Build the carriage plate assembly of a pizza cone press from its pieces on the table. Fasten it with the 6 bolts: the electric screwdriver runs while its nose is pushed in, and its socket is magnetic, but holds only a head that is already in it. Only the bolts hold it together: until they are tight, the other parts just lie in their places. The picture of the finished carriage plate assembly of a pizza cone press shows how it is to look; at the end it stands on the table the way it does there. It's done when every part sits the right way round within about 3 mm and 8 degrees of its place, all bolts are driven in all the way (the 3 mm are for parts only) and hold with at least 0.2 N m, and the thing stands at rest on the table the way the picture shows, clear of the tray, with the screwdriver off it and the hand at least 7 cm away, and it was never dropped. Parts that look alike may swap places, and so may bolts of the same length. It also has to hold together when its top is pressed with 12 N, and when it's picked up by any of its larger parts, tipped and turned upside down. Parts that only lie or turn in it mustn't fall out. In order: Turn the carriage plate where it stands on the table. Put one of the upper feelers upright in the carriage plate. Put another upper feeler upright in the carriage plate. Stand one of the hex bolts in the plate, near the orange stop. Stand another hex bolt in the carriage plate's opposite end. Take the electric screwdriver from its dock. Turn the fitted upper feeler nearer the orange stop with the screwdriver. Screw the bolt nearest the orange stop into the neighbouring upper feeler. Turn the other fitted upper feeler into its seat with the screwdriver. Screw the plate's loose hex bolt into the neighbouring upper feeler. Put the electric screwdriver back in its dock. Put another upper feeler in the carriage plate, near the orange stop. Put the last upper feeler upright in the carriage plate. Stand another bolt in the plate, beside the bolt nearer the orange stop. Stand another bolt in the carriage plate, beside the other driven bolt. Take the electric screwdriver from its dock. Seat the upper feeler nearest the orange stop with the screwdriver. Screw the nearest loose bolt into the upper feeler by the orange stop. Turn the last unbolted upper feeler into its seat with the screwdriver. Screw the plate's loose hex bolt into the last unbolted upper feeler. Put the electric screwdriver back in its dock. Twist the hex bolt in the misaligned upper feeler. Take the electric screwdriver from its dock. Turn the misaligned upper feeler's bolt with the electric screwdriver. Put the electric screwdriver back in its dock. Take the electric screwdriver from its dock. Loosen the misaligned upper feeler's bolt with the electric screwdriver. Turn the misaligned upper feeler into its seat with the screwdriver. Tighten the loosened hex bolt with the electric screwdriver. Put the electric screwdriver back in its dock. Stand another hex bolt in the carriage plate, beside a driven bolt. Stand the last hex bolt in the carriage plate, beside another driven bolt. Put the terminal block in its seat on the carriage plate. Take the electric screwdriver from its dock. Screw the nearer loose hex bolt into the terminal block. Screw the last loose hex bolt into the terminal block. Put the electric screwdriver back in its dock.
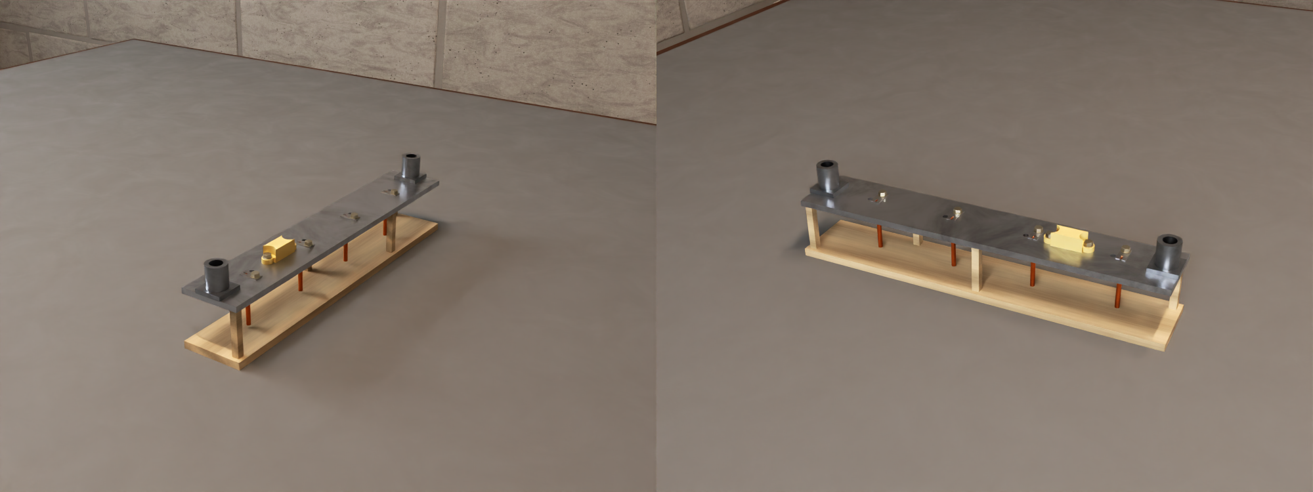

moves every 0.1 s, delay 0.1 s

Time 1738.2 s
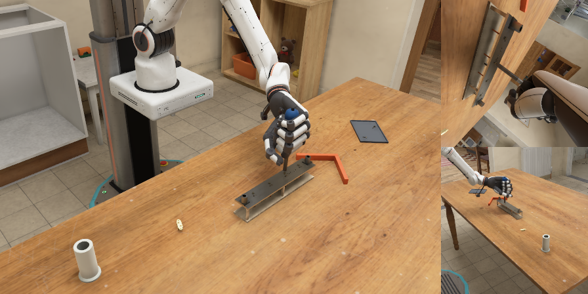C534 R532641452439518423579518442000t549592645i529559590m507557590r486551585l468548581e484541562

R496498506500515500500
R496497506499515500500
R495497506499515500500l501508492
R496497507500515500500m499507498
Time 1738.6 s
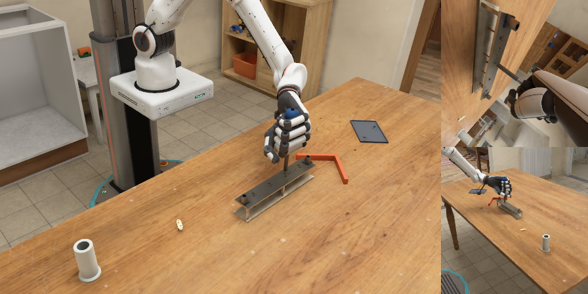C534 R529641456424518438564519426000t549592645i529559590m507557590r486551585l468548581e490546561

R497497507500515500500
R498497507500515500500r498510496
R498498507500515499500
R498498507499515499500
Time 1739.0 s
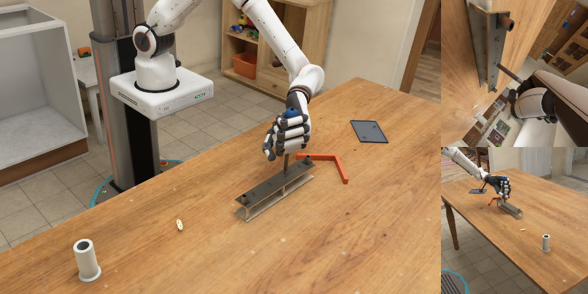C534 R527641460412518456547519414000t549592645i529559590m507557591r486551585l468548581e496551559

R498497507499515500500m500506498
R498498508500515500500
R499498508500515500500
R499498507500515500500
